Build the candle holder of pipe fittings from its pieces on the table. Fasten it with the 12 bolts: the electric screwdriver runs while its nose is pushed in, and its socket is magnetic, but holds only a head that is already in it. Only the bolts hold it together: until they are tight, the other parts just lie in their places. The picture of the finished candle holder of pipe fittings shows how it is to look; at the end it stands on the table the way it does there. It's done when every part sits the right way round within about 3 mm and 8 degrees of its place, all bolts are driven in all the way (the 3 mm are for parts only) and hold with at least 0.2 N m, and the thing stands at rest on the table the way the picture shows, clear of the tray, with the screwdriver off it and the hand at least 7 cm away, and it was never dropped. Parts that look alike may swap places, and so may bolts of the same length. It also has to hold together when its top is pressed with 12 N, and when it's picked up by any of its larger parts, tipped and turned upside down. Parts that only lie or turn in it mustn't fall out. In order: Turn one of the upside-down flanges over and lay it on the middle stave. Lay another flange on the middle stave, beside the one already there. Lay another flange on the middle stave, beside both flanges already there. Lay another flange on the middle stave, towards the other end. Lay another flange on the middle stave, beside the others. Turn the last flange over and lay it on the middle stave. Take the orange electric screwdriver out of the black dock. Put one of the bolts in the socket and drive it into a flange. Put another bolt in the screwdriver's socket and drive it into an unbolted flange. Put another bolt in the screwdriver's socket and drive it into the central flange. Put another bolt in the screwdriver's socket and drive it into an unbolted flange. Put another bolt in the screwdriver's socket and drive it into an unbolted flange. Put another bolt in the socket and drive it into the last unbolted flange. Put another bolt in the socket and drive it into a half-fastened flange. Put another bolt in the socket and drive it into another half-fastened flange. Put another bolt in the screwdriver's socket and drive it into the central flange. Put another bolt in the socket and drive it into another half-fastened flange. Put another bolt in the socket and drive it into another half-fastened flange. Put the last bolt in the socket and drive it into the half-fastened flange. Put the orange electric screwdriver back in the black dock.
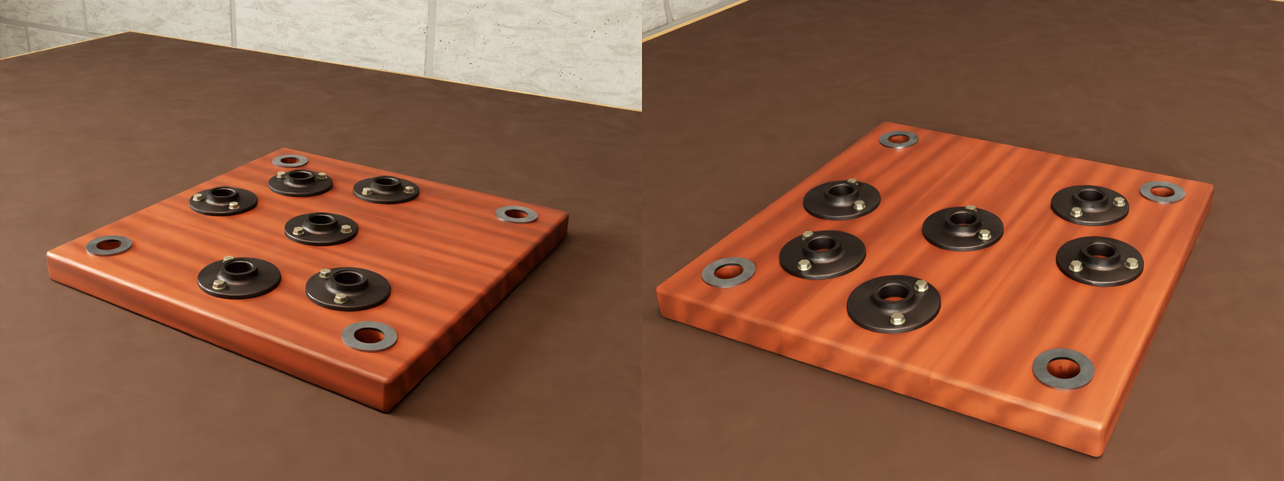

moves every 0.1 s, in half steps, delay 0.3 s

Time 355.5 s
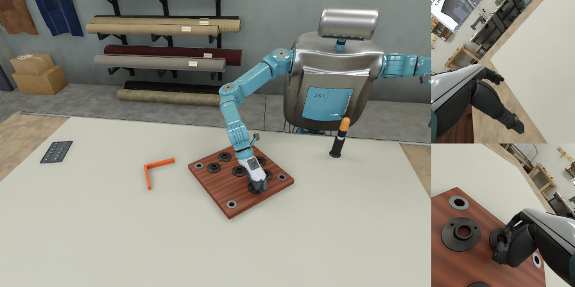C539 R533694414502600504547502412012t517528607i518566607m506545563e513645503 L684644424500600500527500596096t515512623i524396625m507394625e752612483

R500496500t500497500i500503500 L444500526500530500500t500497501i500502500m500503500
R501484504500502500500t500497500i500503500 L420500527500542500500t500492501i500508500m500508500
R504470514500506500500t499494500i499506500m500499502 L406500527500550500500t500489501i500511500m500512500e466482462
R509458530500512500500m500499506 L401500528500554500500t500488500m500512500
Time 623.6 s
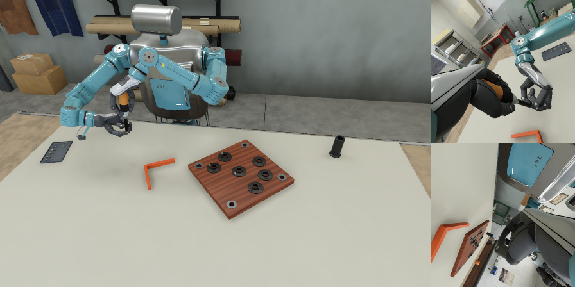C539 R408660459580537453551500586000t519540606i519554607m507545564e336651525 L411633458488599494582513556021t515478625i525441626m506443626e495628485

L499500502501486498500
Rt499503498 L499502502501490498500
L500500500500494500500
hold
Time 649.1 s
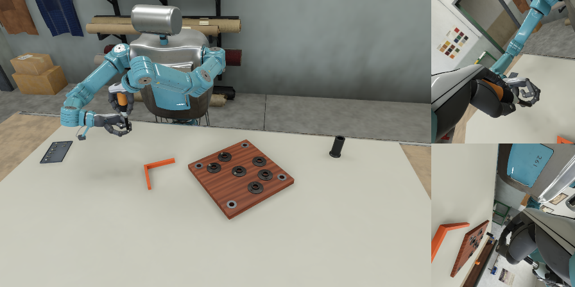C539 R408660459580537453551500586000t518542606i519553607m507545564e336651525 L411629455482598504590518461021t516478625i525440626m507443626e480620487

hold
Lt501486497
hold
hold
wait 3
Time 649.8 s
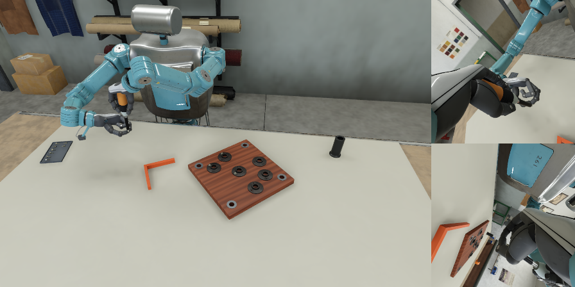C539 R408660459580537453551500586000t518542606i519553607m507545564e336651525 L411629455482598504590518461021t516478625i525440626m507443626e480620487

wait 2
R495502503502502501500 L506500500500498500500
R488504505506506500500 L515502500500496500500
R470508509515514500500 L534506500498488499500
R452510514523522499500 L555512498499482497500e576532490
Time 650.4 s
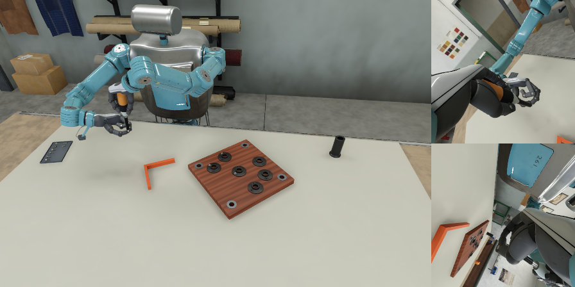C539 R408660459580538453551500586000t518542606i519553607m507545564e336651525 L411629455482598504590518461021t516478625i525440626m507443626e480620487

R431514520534530500500t500500499i500500499m500500502 L576516497499476497500
R417518524540538500500t500495500i499505500m500497505 L591520497499470497500
R410518526544542499500t500491502i499508501m500499505e436490572 L597522499499466496500
R408516526546542500500t500492502m499499508 L601522500499466496500
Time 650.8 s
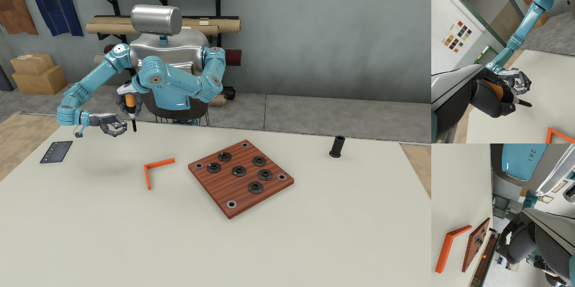C539 R400662462573544448562488578000t518541606i519553607m507545564e330652530 L420631454483598501594517471021t516478625i525440626m507443626e489625485

R408512526546542500500t500495501 L601522500499468496500
R406514525546542500500 L599524497499468496500e595522532
R405514523544542499500 L600520496499466496500
R405516523544542499500m500501501e466466556 L600520496501466496500
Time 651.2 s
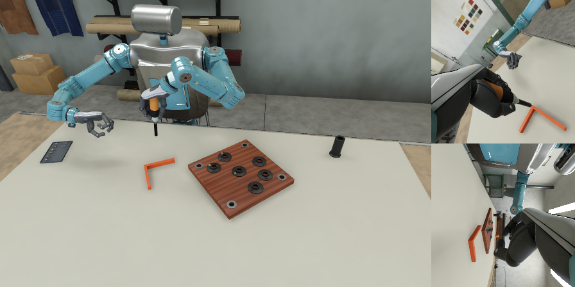C539 R380667467557562445582467547003t518534607i518560608m506543571e317651545 L442636453485599496599514495021t516478625i525440626m507443626e511634487

R405514523546540500500 L600520496502466494500
R405514523546542500500 L600522496500466494500
R405516523546542502500 L600522496500468494500
R405514523546542502500 L600522496502468494500
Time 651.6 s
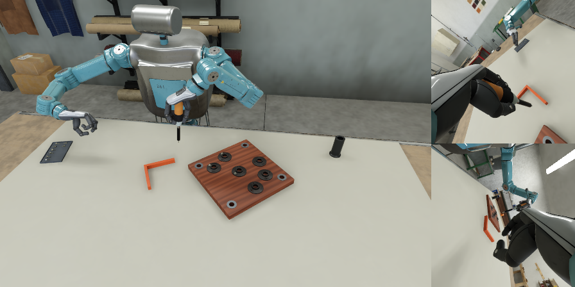C539 R359670473542578454590456506005t518533607i518561608m506543574e309645559 L463642452490599492597512520021t516478625i525440626m507443626e531639494

R406514521546542500500 L600522496501466496500
R406518521546542500500 L599522497501466496500
R408524520546542502500 L600522496502466494500
R411530518546542502500e498486499 L599520493502466494500e548478561
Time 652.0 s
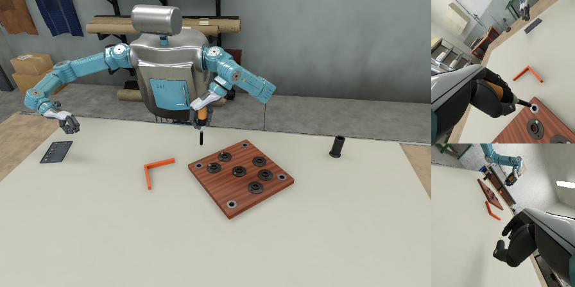C539 R338674479530591472585461464005t518533607i518561608m506544574e305639568 L485647450496599491590508543021t516478625i525440626m507443626e547640505

R420542515544542501500 L600522494502466494500
R431552514542540500500 L602522496502466494500
R446552511535532501500 L599524497502468494500
R460542508527524502500 L595524496501468496500
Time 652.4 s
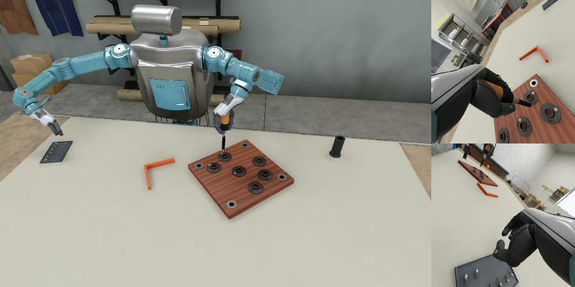C539 R318680485526596495567478429005t518533607i518561608m506544574e304636570 L507652449501600491576505565021t516478625i525440626m507443626e559638518

R478526504516514503500 L581526496501472496500
R489514503508508500500 L564528497501478496500
L539528497501486498500
L519524500
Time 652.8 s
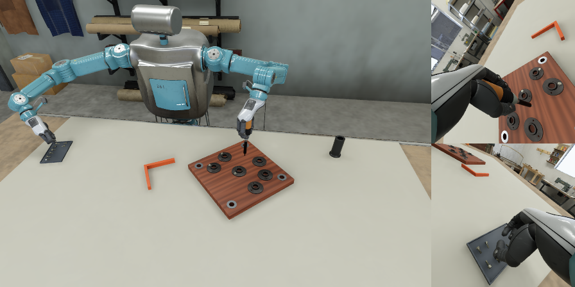C539 R308689488527595512549497413005t518533607i518561608m506544574e305637566 L528657448506600493558502581021t516478625i525440626m507443626e566632531

R500500500 L508516500500498500500
L502508501
L499504502
hold
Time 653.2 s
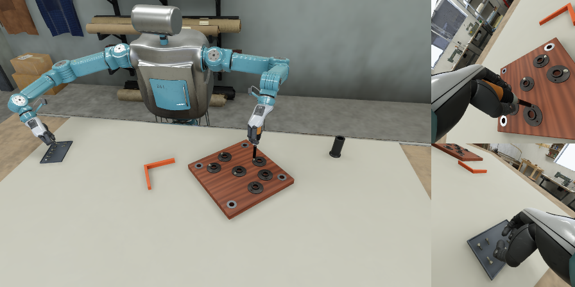C539 R307691488528595514547499412005t518533607i518561608m506544574e305638565 L535663447508600494551501586021t516478625i525440626m507443626e568629536

L500498500
hold
hold
hold
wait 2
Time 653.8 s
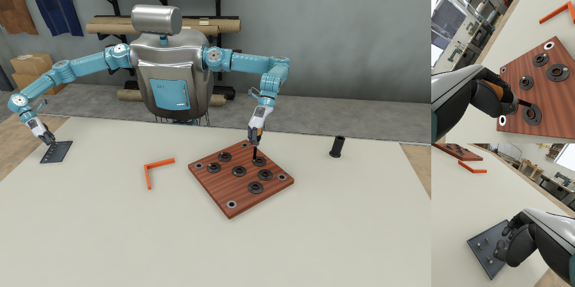C539 R307691488528595514548499412005t518533607i518561608m506544574e305638565 L535664447508600494551501586021t516478625i525440626m507443626e568629536

hold
hold
hold
hold
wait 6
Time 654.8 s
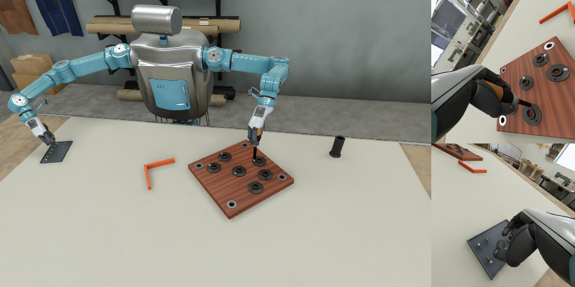C539 R307691488528595514548499412005t518533607i518561608m506544574e305638565 L535664447508600494551501586021t516478625i525440626m507443626e568629536

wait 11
Lt501486497
hold
hold
hold
L499500502
L499504502
L499506502
L500508500
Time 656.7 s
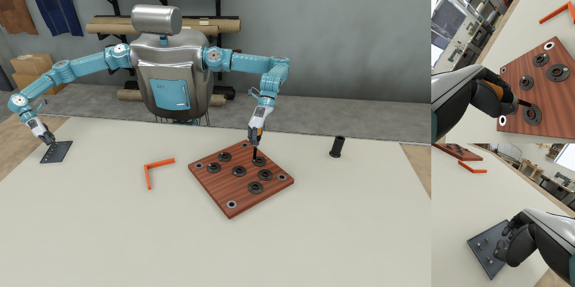C539 R307691488528595514548499412005t518533607i518561608m506544574e305638565 L535664447508600494551501586021t515478625i525440626m507443626e568629536

L500508500
L500508500
L499508502
L499508502
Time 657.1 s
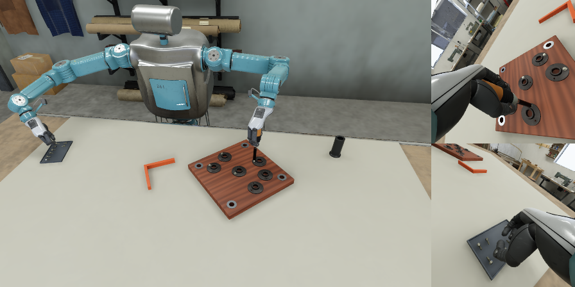C539 R307691488528595514548499412005t518533607i518561608m506544574e305638565 L535666448508600494551501586021t515478625i525440626m507443626e569628537

L500506500
L500498500
Lt502486497
hold
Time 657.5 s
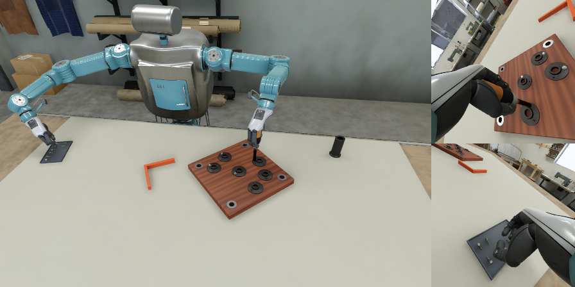C539 R307691488528595514548499412005t518533607i518561608m506544574e305638565 L535667448508600494551501586021t515478625i525440626m507443626e569628537

hold
hold
hold
hold
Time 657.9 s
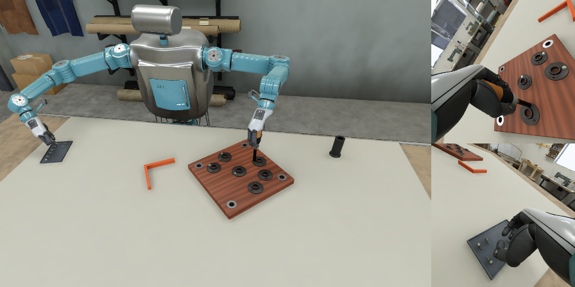C539 R307691488528595514548499412005t518533607i518561608m506544574e305638565 L535667448508600494551501586021t515478625i525440626m507443626e569628537

hold
Lt502485497i497510497m499504498
L500504500t503477494i496514495m499508496
L500508500t503471491i496517494m499511495
L500512500t503470491
L500514500i497517493
Li496517493
hold
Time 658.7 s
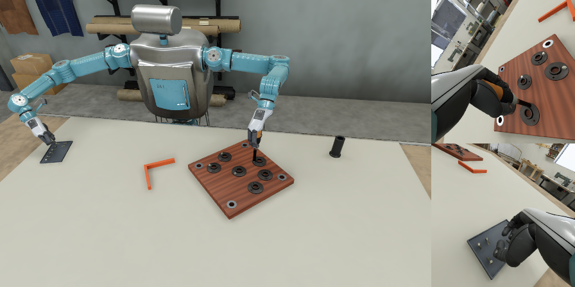C539 R307691488528595514548499412005t518533607i518561608m506544574e305638565 L535667448508600494551501586020t515477624i524441626m506445625e569628537

L500512500
hold
hold
L502512501
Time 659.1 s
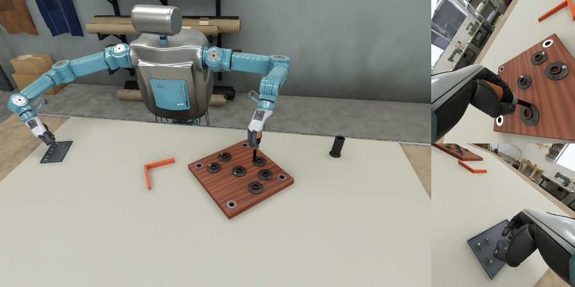C539 R307691488528595514548499412005t518533607i518561608m506544574e305638565 L535668448508600494551502586019t515477625i524441626m506445625e569628537

hold
L500512500
L500514500
hold
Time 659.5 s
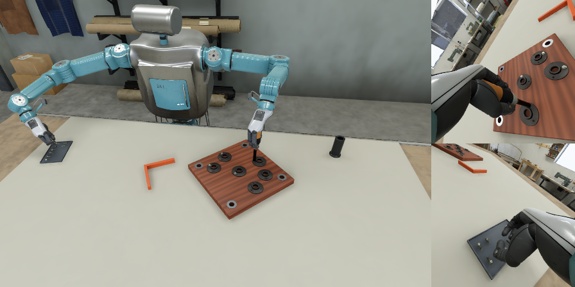C539 R307691488528595514548499412005t518533607i518561608m506544574e305638565 L535668448508600494551502586019t515477625i524441626m506445625e569628537

hold
hold
hold
hold
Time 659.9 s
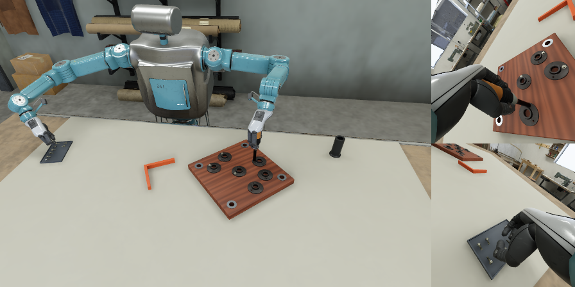C539 R307691488528595514548499412005t518533607i518561608m506544574e305638565 L535669448508600494551502586019t515477625i524441626m506445625e569628537

L500514500t504470490
hold
hold
hold
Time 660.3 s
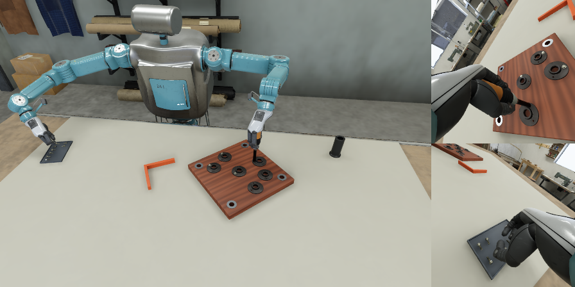C539 R307691488528595514548499412005t518533607i518561608m506544574e305638565 L535669448508600494551502586019t515477625i524441626m506445625e569628537

hold
L500512500
L500514500
hold
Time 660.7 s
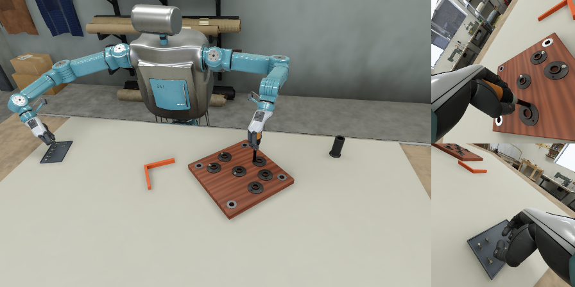C539 R307691488528595514548499412005t518533607i518561608m506544574e305638565 L535669448508600494551501586019t515477624i524441626m506445625e569628537

hold
hold
hold
hold
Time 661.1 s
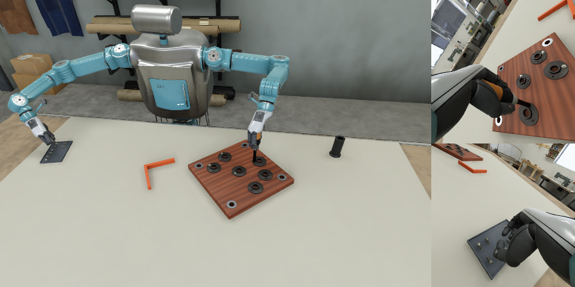C539 R307691488528595514548499412005t518533607i518561608m506544574e305638565 L535669448508600494551501586019t515477624i524441626m506445625e569628537

L502512501
L502514501m499509496
hold
Lt495470491i497519493m500504498
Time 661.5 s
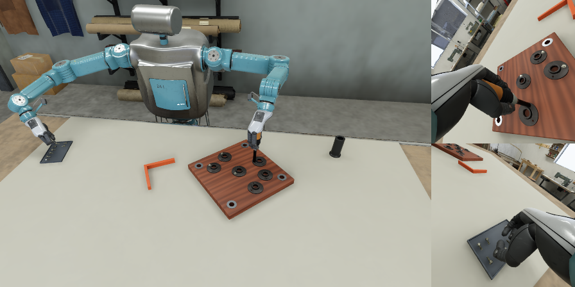C539 R307691488528595514548499412005t518533607i518561608m506544574e305638565 L535669448508600494551501586019t515477624i524441626m506445625e569628537

L496512501t492471491
hold
Lm500507496
Lm500508496
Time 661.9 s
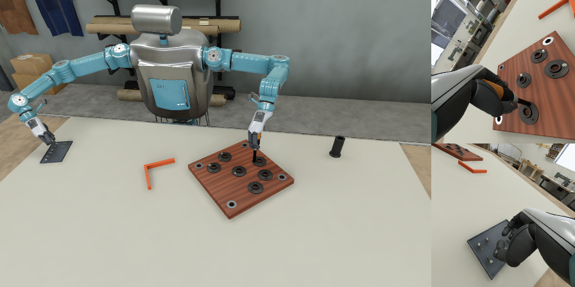C539 R307691488528595514548499412005t518533607i518561608m506544574e305638565 L536669448508599494550501587019t520477624i523440626m505446625e569628537

Le498518499
Re500500500 Lt499471491
hold
Lt502471491i498516494m499512494
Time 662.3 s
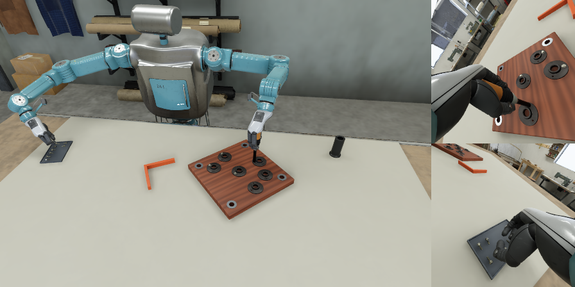C539 R307690488528595514548499412005t518533607i518561608m506544574e305638565 L535669448508599494551501586020t516477624i523440626m506445625e569628537

hold
Lt503471491
hold
hold
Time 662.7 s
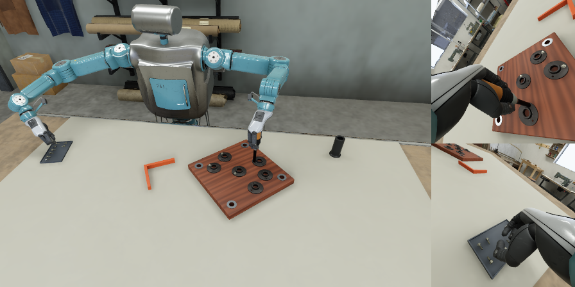C539 R307691488528595514548499412005t518533607i518561608m506544574e305638565 L535669448508599493551502586019t515477624i524441626m506445625e569630537

hold
hold
hold
hold
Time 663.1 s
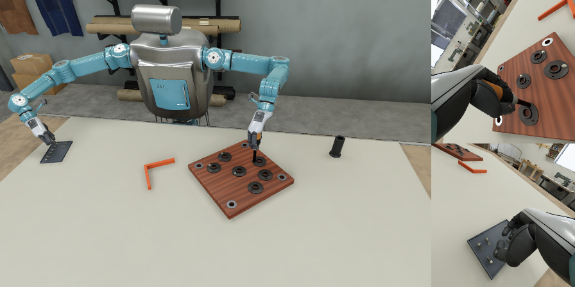C539 R307691488528595514548499412005t518533607i518561608m506544574e305638565 L535669448508599493551502586019t515477624i525441626m506445625e569630537

hold
Lt503471491
hold
hold
Li496516493
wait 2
Lt504471491m500511494
hold
Lm499511494
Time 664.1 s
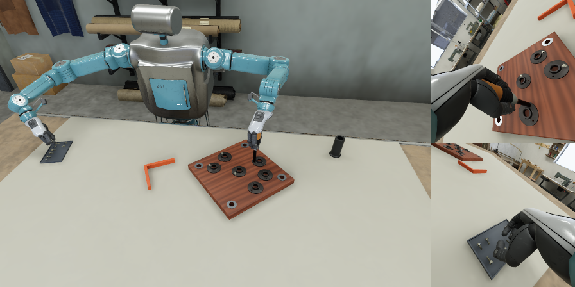C539 R307691488528595514548499412005t518533607i518561608m506544574e305638565 L535669448508599493551502586019t515477624i525441626m506445625e569630537

hold
hold
Li496517494
hold
hold
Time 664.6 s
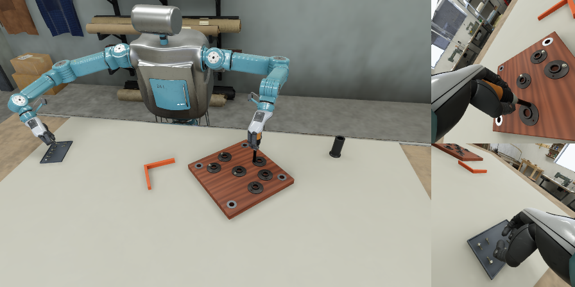C539 R307691488528595514548499412005t518533607i518561608m506544574e305638565 L535669448508599493551502586019t516477624i525441626m506445625e569630537

hold
Li495517493
hold
hold
hold
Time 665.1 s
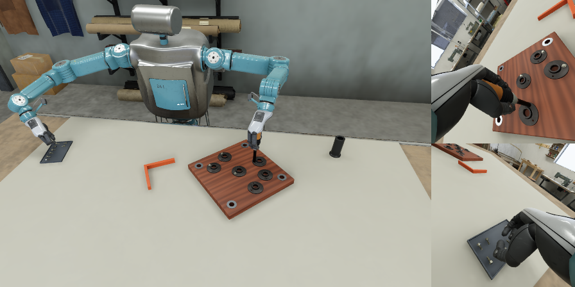C539 R307691488528595514548499412005t518533607i518561608m506544574e305638565 L535669448508599493551502586019t516477624i525441626m506445625e569630537

hold
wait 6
Lm500510495
hold
hold
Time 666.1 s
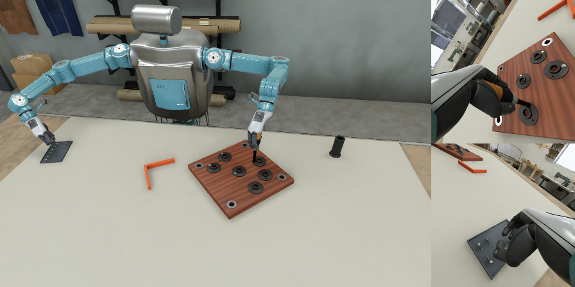C539 R307691488528595514548499412005t518533607i518561608m506544574e305638565 L535669448508599494551502586019t516477624i523441626m506445625e569630537

hold
Lt503470491
hold
hold
hold
hold
hold
hold
hold
hold
Lt502470491
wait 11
R502502501 Lt502475493i498515494m500508496
R504504501 Lt502478494i498513495m500506497
R507510504 Lt501480495m500505497
R514520509 Lt501481496i497512496m500505498
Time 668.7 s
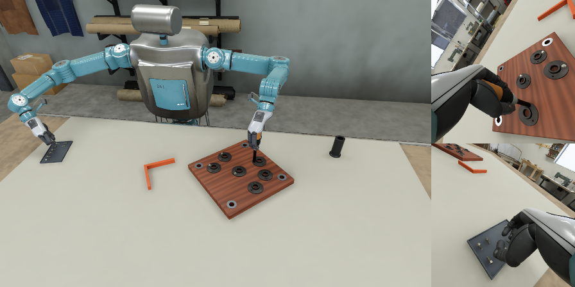C539 R307691488528595514548499412005t518533607i518561608m506544574e305638565 L535669448508599494551502586019t516477625i523441626m506445625e569630537

R517528512500502500500 Lt501483496i498511496m500505498
R517532512 L500508500m500504498
R514528509 L500506500t501484496
R507524504 L500506500t501484497i498510497
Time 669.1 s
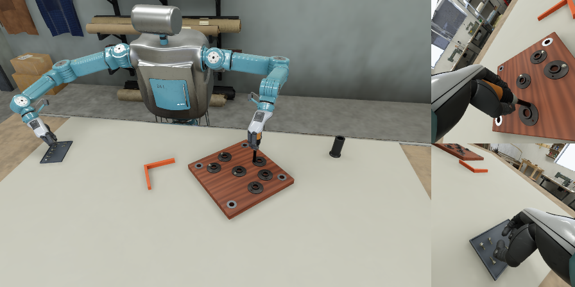C539 R309693489528595514548499412005t518533607i518561608m506544574e305638567 L535669448508599494551502586020t515478625i524441626m506444625e569630537

R503520503 L500504500t502485497
R502516501 L500502500
R502512501 L499502502
R500508500 L499502502m500504499
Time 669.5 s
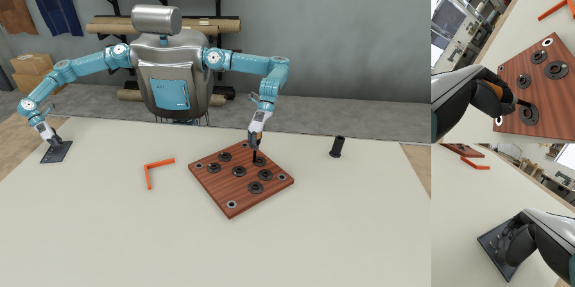C539 R311699491528595514547499412005t518533607i518561608m506544574e305639570 L535669448508599494551501586020t515478624i525441626m507444625e569630537

R500508500
hold
Rt499502500i500498500
Rt499501499i500498499
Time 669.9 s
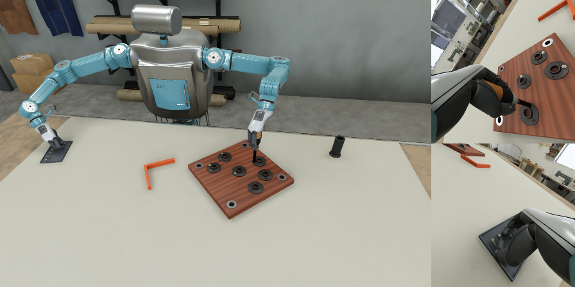C539 R312701491528595513547499412004t518533606i518561608m506544574e305640570 L535668448508599494551501586021t516478625i525440626m507444625e569630537

Rt500503499i501496499m500500498
Rt500505498i501495498m500500497
Rm500500497
Rt500504499i500497499m500500497
Rm500500497 Lt502485497
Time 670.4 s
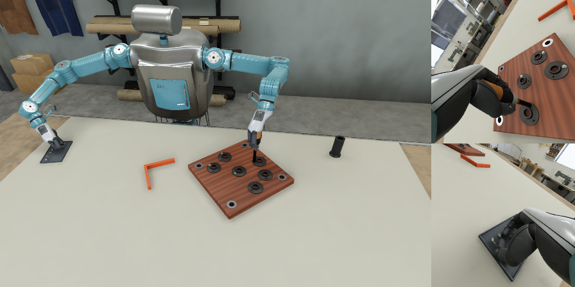C539 R312701491528595513547499412001t518535605i519559607m506544573e305640569 L535668448508599494551502586021t516478625i525440626m507444626e569630537

Rt500502500i500498500m500500497
Rt500502500i500498500m500500497
Rt500502500i500498500m500500497 Lm499504498
Rt500503500i500497500m500500497
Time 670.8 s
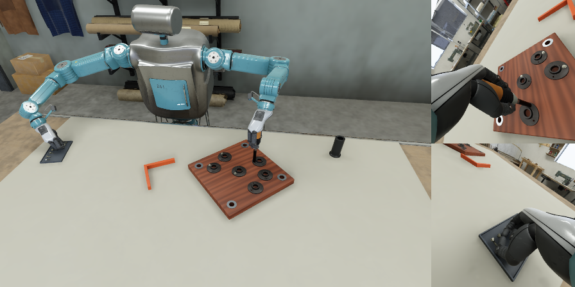C539 R312702491528595513547499412000t518539604i519555605m506544569e305640569 L535668448508599494551501586021t516478625i525440626m507444626e569630537

Rm500500497 Lt503485497
Rt500503499m500500497
Rt500504499i501496499m500501498
Ri501496498
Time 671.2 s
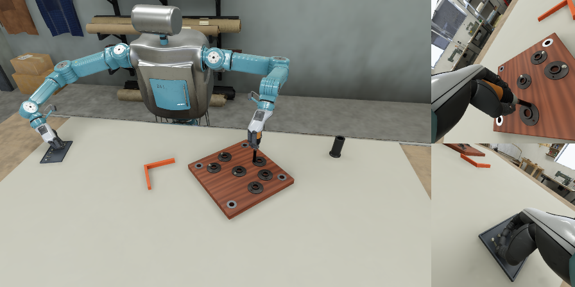C539 R312701491528595513547499412000t518540604i519554606m506544566e305640569 L535668448508599494551501586021t516478625i525440626m506444625e569630537

Rm500501499
R502502501t500503499
R502500501i500497499
R500492500
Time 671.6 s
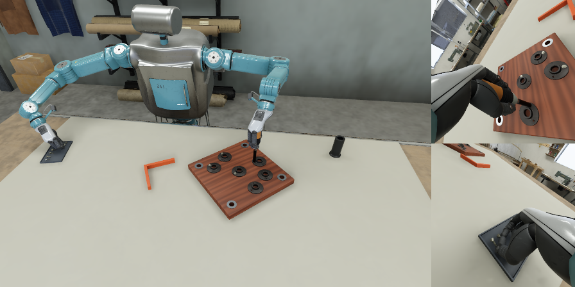C539 R312701491528595513547498412000t518540605i519554607m506545563e305640569 L535668448508599494551501586021t516478625i525440626m506444625e569630537

R500480500t500502499
R500474500i501498499m500500501
R500476500
R500484500i501497499
